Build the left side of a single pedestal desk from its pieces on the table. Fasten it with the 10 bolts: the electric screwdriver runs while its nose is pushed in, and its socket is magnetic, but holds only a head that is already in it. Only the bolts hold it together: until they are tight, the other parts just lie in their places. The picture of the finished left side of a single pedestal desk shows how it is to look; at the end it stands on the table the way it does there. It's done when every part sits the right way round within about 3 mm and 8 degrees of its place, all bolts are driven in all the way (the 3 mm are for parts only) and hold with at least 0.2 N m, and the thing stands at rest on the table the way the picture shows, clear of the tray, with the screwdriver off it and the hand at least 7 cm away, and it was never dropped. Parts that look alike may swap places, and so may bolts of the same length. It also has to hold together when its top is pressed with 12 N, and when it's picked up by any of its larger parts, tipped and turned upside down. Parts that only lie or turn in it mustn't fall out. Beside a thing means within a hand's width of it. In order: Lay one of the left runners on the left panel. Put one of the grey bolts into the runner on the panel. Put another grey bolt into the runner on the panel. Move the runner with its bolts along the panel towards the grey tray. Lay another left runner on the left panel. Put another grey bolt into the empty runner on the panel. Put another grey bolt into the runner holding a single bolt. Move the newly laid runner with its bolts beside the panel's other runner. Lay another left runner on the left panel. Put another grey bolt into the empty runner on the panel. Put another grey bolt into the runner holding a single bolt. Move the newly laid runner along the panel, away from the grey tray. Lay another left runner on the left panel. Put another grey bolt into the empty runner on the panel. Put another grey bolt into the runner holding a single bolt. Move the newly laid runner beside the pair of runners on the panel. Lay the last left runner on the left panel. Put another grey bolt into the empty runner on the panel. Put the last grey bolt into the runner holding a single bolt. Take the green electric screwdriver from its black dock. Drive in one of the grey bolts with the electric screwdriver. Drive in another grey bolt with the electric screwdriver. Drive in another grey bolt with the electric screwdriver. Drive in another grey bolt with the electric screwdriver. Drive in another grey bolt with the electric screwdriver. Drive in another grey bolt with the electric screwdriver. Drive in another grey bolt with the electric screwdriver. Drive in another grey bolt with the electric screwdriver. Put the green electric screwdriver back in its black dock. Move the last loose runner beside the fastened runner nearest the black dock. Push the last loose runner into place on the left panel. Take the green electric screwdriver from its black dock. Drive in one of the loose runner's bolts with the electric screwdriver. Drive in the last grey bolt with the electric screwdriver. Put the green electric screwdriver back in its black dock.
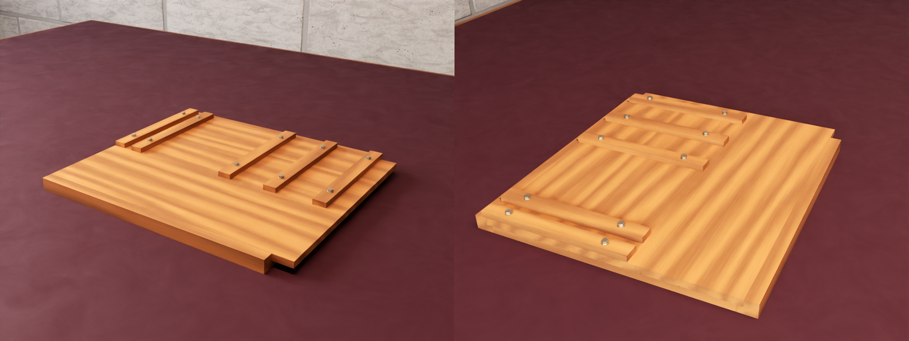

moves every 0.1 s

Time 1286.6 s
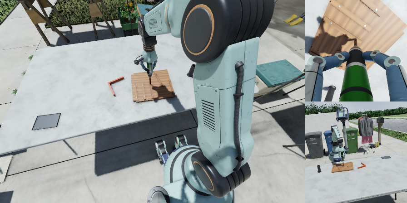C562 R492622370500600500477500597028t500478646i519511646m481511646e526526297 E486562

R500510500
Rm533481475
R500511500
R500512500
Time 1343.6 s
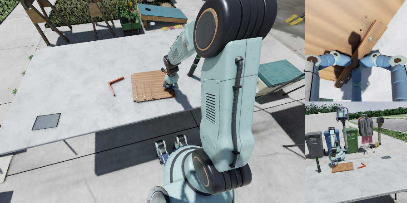C562 R532657362515599504598485515017t500481632i513509632m487509631e535530304 E486562

hold
hold
hold
hold
hold
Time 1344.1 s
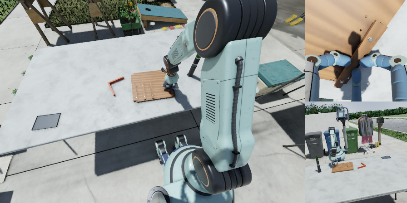C562 R532657362515599504598485515017t500481632i513509632m487509631e535530304 E486562

hold
hold
hold
hold
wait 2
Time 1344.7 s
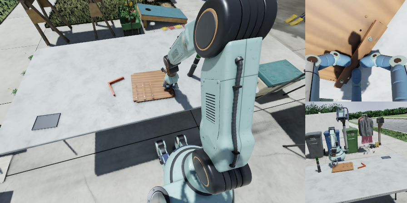C562 R532657362515599504598485515017t500481632i513509632m487509631e535530304 E486562

hold
hold
hold
hold
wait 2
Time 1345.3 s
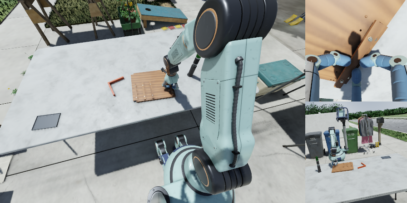C562 R532657362515599504598485515017t500481632i513509632m487509631e535530304 E486562

hold
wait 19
R499500500
R497500500
R494501500
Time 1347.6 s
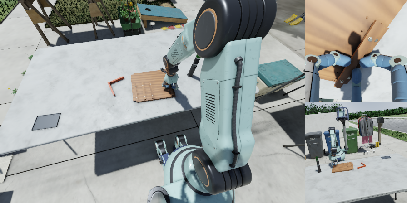C562 R531657362515599504598485515017t500481632i513509632m487509631e534530304 E486562

R493501500500499501500
R493501500
R495501500
hold
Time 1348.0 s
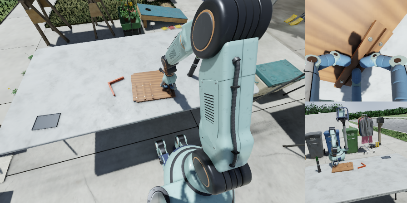C562 R528658362514599504598486516017t500481632i513509632m487509631e533531304 E486562

hold
hold
hold
hold
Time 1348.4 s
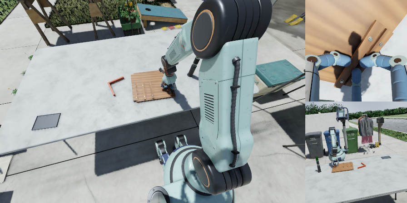C562 R528658362514599504598486516017t500481632i513509632m487509631e533531304 E486562

hold
hold
hold
hold
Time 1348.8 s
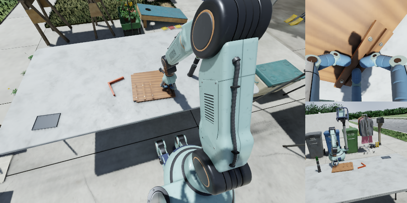C562 R528658362514599504598486516017t500481632i513509632m487509631e533531304 E486562

hold
R500501499
hold
R500502500
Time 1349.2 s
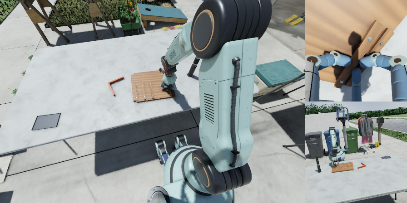C562 R528658362514599504598486516017t500481632i513509632m487509631e533531304 E486562

R500503500
R500503500
R500503500
R500503501
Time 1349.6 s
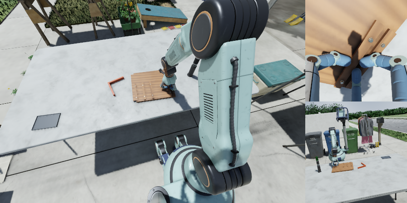C562 R528660362514599504598486516017t500481632i513509632m487509631e533531305 E486562

R500503501
hold
hold
hold
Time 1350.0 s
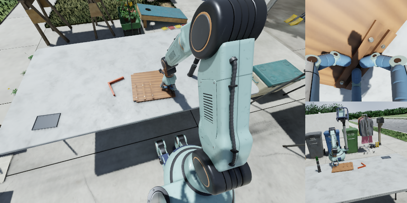C562 R528660362514599504598486516017t500481632i513509631m487509631e533532305 E486562

hold
hold
hold
hold
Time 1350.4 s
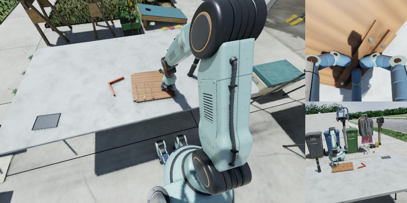C562 R528660362514599504598486516017t500481632i513509631m487509631e533532305 E486562

hold
hold
hold
hold
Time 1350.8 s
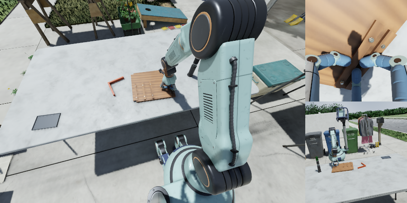C562 R528660362514599504598486516017t500481632i513509631m487509631e533532305 E486562

R500500499
R500499499m501499500
R500499500t500501500i502500500m499500501
Rt500499500i504501500m496501501
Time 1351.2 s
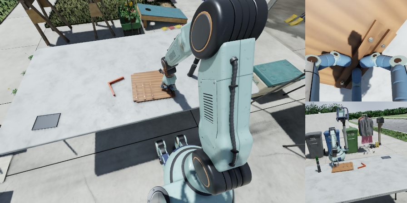C562 R528660362514599504598486516018t500481632i513509632m487509632e533532305 E486562

Rt500498501i505502501m495502501
Ri505502501
Ri503501501
Rt500499500i501500500m498501501
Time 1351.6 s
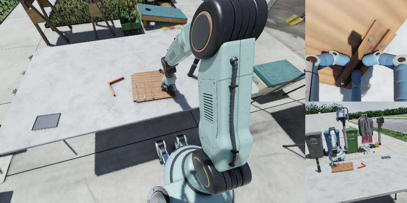C562 R528660362514599504598486516025t500479633i518510632m483510632e533532305 E486562

R500499500
R500497500
R500494500
R500487500t500493500i506504500m494503500
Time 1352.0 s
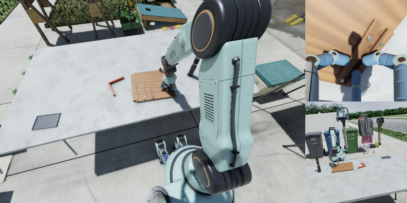C562 R528658362514599504598486516027t500479633i518510632m481511633e533531304 E486562

R500477500
R500476499
R500487499
hold
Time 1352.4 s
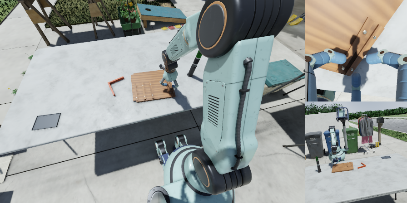C562 R528650362514599504598486516040t500472633i524514632m476514633e534526299 E486562

hold
hold
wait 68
R500499500
R501494501500498500500
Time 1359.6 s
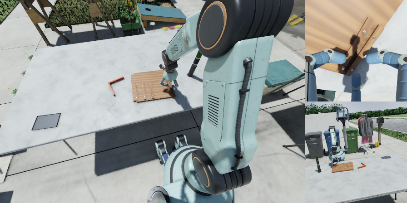C562 R528650362514599504598486517040t500472633i524514632m476514633e534527299 E486562

R502486502499495500500t500497500i503502500m497502500
R504476503498488500500
R507468505497480501500t500496501i505503503m495503503
R510462507496472502500t500494505i506503505m494503505
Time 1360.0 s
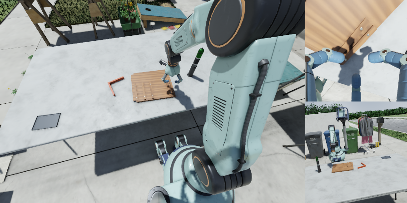C562 R531638364512599504591488539049t500468633i528517634m472516635e536523295 E486562

R513457508496467502500t500495505i506503507m494503507
R514454510496463502500t500492509i507504509m493504509
R514454510495461502500t500495505i504502505m496502505
R514455511496461502500t500490507i507504506m493504506
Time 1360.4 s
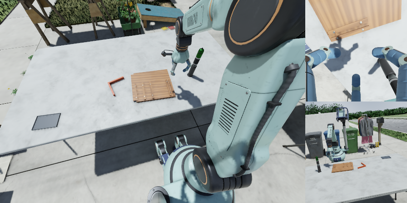C562 R537618368507600502556494583066t500460642i536521643m464521643e541518289 E486562

R514457511497461502500t500498503i503501504m498502504
R514457511497461502500t500490503i509505503m491505503
R515458512497462502500t500498501i501501501m499501501
R519464514498467502500t500488501i509506500m490505500
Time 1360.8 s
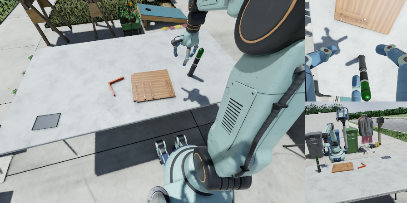C562 R543599373502600501502499600082t500451647i542525647m457525647e544517287 E486562

R524470517499473502500t500492500i506504500m494503499
R530479522499481501500t500488500i510506500m490506500
R535488527500489501500t500494500i505503500m495503500
R540495531500495500500t500493500i507504500m493504500
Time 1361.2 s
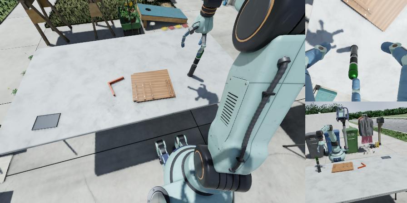C562 R557591383499600500477500597104t500439647i552530647m448530647e548521295 E486562

R543499532t500495500
R538502528t500493500i506503500m494504500
R532502524
R523501518
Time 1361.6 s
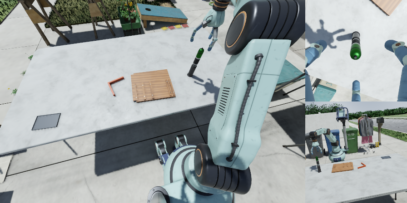C562 R573591395500600500477500597118t500432647i558533647m442534647e556534308 E486562

R515501511
R506501505
hold
hold
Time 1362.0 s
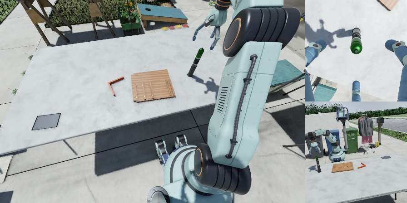C562 R575591397500600500477500597119t500432647i558534647m442534647e559538312 E486562

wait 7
Rt500499500i502501500m498501500
Rt500495500i505503500m495503500
Rt500490500i509505500m491505500
Rt500489500i510506499m490506499
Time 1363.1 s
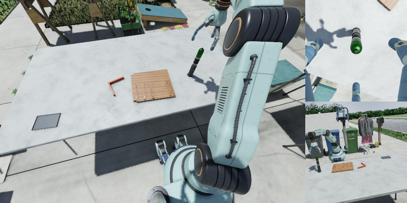C562 R575591397500600500477500597136t500424647i566538647m434538647e559538312 E486562

Ri507504499
Rt500496500i504502500
hold
hold
hold
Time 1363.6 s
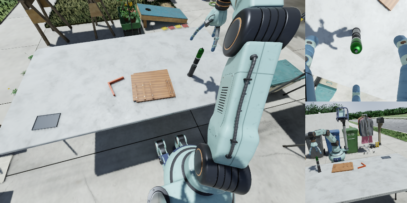C562 R575591397500600500477500597142t500418647i571541647m429541646e559538312 E486562

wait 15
R500501500t500504500i497498500m502498501
R500503500t500508503i489494504m511493504
R500505501t500516504i479488506m522487506
R500509501t500526504i466480504m535480503
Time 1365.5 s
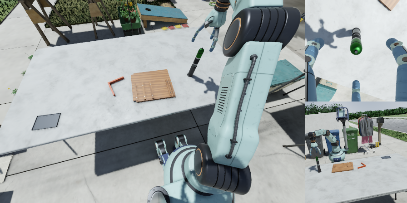C562 R575593397500600500477500597116t500431650i556532652m445532651e559538312 E486562

R501513501t500524502i468482501m532482500
R500515501500500501500t500521499i472484496m527484496
R500518501t500520495i472484485m528484485
R500522501t500499495i513507495m487508496
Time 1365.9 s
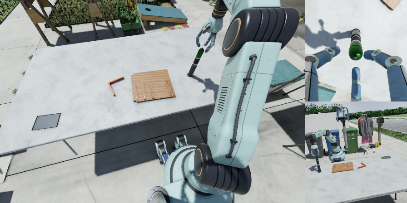C562 R575600397499600500477500597038t500460649i518510644m482510643e559538312 E486562

R500527501m478513500
R500531501
R500533500
R500531500
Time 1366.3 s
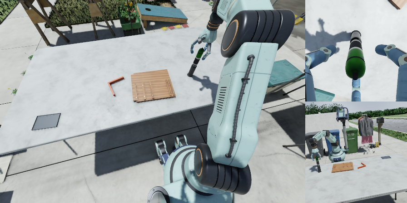C562 R575614397499600500477500597083t500450646i543524646m458525646e558539313 E486562

R500526500
R500519500
R499515500
R499511501
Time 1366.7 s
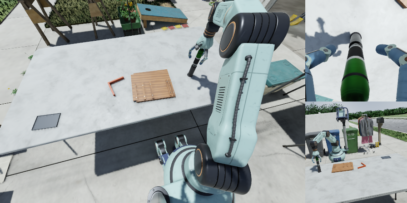C562 R575622397499600500477500597083t500450646i543525646m457525646e558541314 E486562

R500509500
R500507500
R500505500
R500504501
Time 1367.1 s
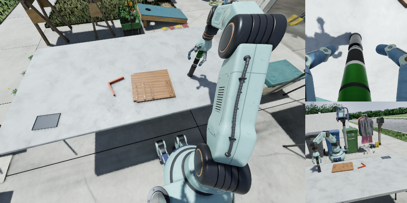C562 R575625397499600500477500597084t500450646i543525646m457525646e558542315 E486562

R500504500
R500504500
R500504500
hold
R500504500
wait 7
Rt500503500i498499500m502499500
Rt500505500i495498500m504497500
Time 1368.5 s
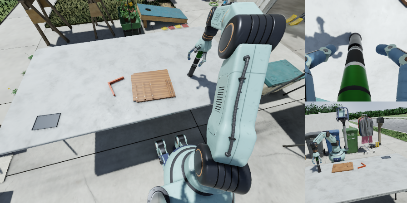C562 R575626398499600500477500597083t500450646i543524646m457525646e558542315 E486562

Rt500505500m504497500
Rt500505500i496498500m504497500
Rt500505500i496497500m504498500
Rt500505500i496497500m504498500
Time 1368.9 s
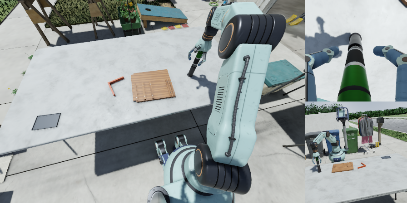C562 R575626398499600500477500597071t500457646i538522646m462522646e558542315 E486562

Rt500505500i496498500m504498500
Rt500505500i496498500m504498500
Rt500505500i496498500m504498500
Rt500505500i496498500m504498500
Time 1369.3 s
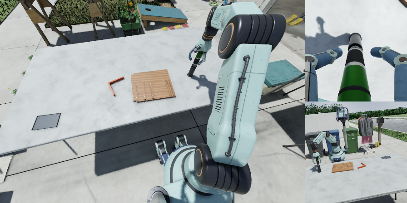C562 R575626398499600500477500597060t500463647i533519646m466519646e558542315 E486562

Rt500505500i496498500m504498500
Rt500505500i496498500m504498500
Rt500505500i496498500m504498500
Rt500505500i496498500m504498500
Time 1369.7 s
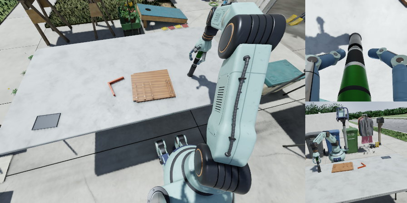C562 R575626398499600500477500597048t500470646i529517646m471517646e558542315 E486562

Rt500505500i496498500m504498500
Rt500505500i496498500m504498500
Rt500505500i497498500m504498500
Rt500499500i497498500m504498500
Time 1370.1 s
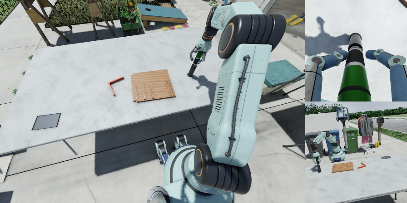C562 R575626398499600500477500597038t500475647i524514646m476514646e558542315 E486562

Ri497498500m504498500
Ri497498500m504497500
Ri497498500m504497500
Ri496498500m504497500
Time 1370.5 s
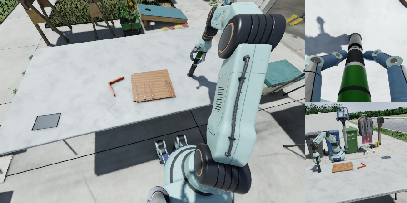C562 R575626398499600500477500597034t500473647i521512646m480512647e558542315 E486562

Rt500501500i496498500m499500500
Rt500502499i499499499m502498499
Rt500514495i485491492m517490491
Rt500524489i473484482m530483481
Rt500529485i467481475m535480474
Ri467481475
Rt500527485
hold
hold
Rm533479474
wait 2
